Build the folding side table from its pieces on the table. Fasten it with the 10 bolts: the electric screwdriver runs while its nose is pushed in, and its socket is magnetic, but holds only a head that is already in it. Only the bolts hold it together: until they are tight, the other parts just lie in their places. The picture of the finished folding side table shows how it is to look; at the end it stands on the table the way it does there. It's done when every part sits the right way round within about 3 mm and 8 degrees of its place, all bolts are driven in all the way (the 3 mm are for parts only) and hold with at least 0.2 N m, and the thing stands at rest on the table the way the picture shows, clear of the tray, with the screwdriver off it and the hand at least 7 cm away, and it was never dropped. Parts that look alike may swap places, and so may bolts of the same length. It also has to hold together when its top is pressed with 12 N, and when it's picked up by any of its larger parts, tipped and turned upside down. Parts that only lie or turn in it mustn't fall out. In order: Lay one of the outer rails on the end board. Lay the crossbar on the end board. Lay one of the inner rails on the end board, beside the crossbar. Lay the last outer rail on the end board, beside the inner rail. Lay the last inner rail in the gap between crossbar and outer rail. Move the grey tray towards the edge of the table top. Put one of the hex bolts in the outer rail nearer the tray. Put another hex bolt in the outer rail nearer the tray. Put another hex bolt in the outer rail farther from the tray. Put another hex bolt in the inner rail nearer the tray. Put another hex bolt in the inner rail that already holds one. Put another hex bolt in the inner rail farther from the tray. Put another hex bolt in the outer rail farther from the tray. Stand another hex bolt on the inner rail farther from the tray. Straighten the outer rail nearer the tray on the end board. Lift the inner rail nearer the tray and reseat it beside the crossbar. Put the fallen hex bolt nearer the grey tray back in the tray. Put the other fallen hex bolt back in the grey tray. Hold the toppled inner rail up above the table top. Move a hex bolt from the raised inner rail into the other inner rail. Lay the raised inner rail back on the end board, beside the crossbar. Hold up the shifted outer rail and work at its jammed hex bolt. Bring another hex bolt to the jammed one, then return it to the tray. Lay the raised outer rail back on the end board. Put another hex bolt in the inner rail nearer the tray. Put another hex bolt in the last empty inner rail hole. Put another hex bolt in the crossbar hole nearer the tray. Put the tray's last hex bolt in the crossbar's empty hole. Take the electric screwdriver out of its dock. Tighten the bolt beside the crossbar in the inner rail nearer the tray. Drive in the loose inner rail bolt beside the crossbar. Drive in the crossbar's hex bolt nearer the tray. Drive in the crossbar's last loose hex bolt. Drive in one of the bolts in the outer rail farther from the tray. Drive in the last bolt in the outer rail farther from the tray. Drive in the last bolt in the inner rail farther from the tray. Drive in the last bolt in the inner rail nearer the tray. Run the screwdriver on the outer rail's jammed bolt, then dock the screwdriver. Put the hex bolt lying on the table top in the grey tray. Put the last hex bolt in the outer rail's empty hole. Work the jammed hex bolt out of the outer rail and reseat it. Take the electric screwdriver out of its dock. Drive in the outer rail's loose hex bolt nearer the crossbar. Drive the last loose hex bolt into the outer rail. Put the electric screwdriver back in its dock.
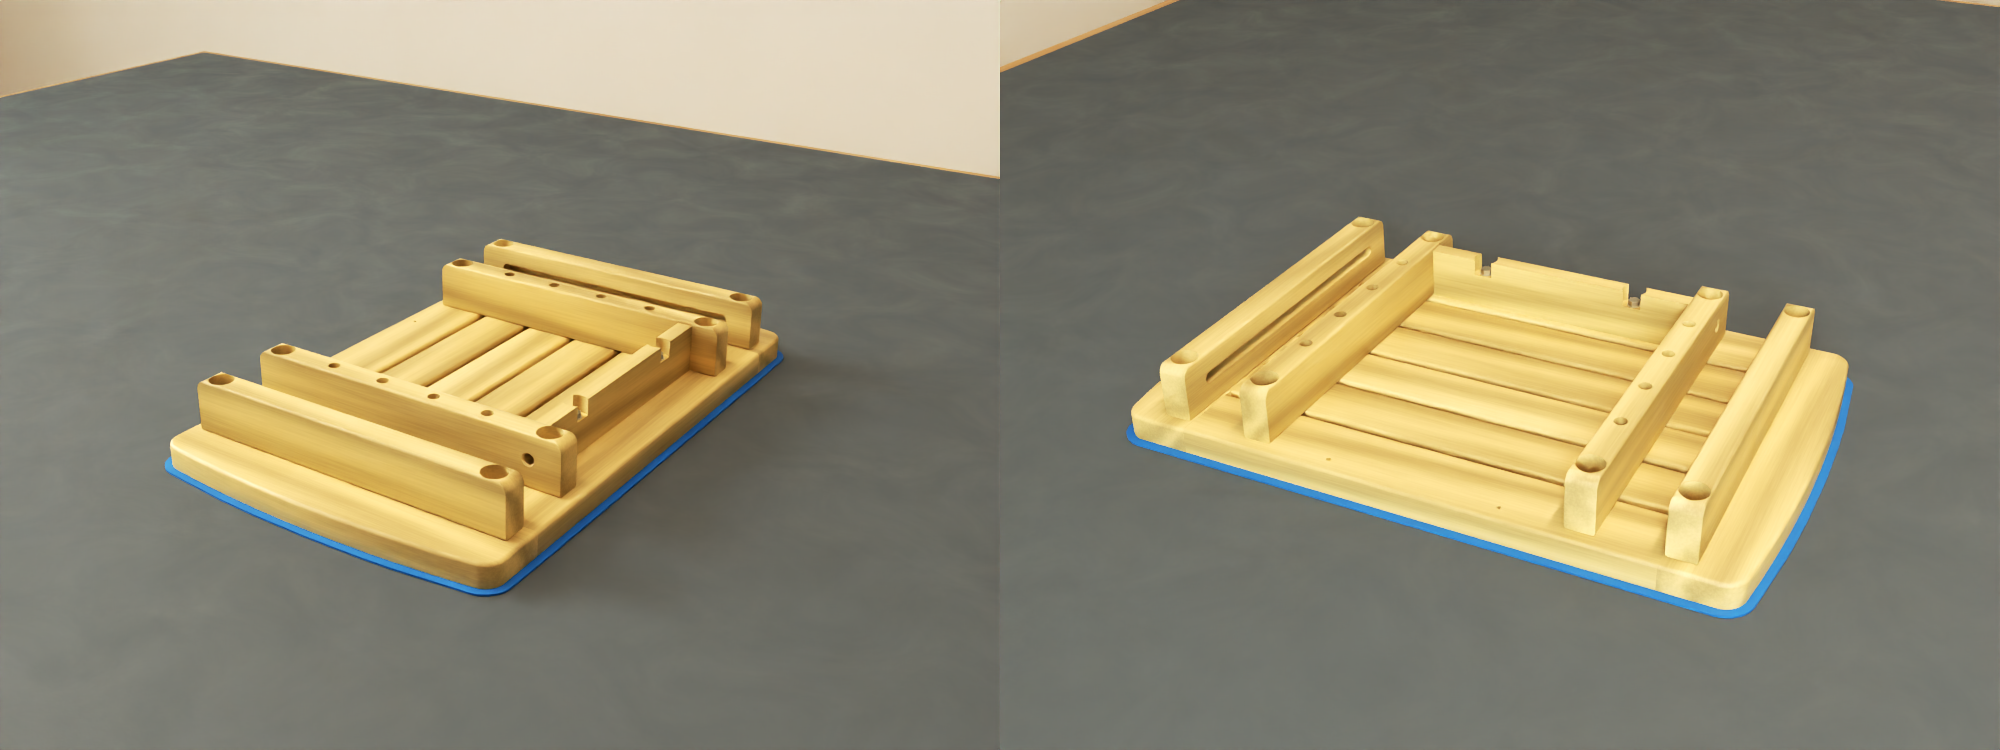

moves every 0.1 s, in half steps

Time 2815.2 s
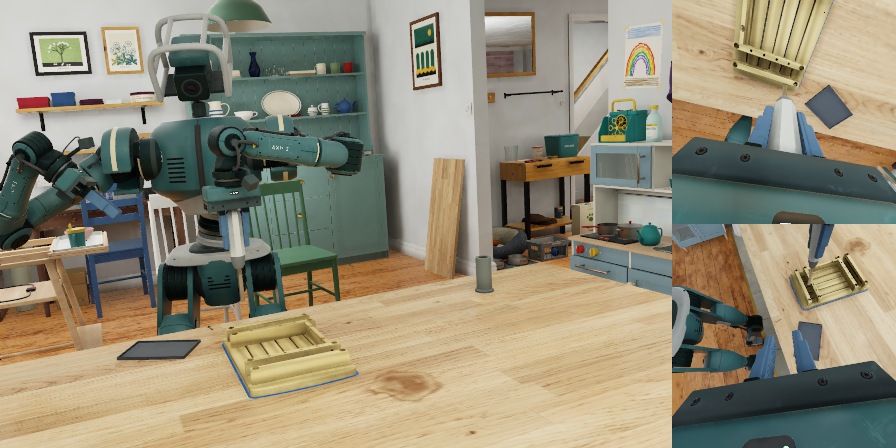C509 R379537574569571508520492402024e298545609 L445555557498600507409501458030e505516599

L513466502500494500500e511474506
Re498498499 L538462506500490500500e532460517
L564460511500486500500
L585468514500484500500
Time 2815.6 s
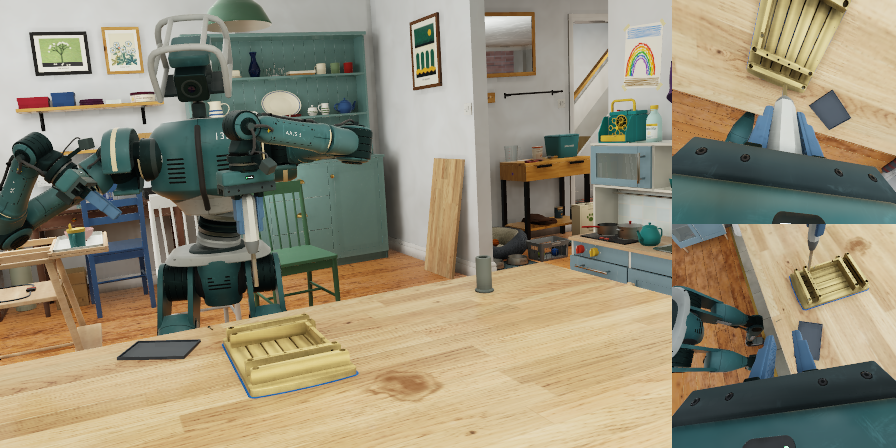C509 R379537574569571508520492402024e298545610 L455548559497600506413500451030e511510603

L594472516500482500500
R502500501 L600484521501482498500e563494556
L603490520500482500500
L604492519500482500500
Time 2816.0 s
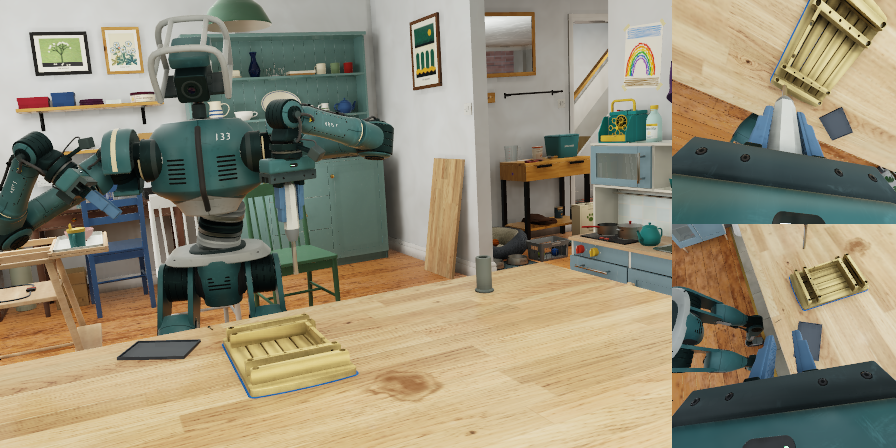C509 R379537574569571508520492402024e298545609 L476545563496600505420500439030e524509615

L604496519500482500500
L602500517501482498500e544498561
L602502517501482498500
L599502518500482500500
